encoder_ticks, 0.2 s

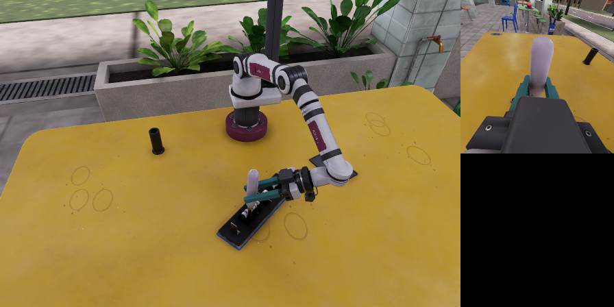R joints -13 67 58 -98 120 90, 470 -97 155, -21 -91 -37, -98 21 2, 29. Camera 1053 -237 860, -73 11 -68, 18 98 -2
1895,2808,2708,928,3412,3069,29

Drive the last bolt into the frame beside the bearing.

1895,2810,2706,925,3417,3061,0
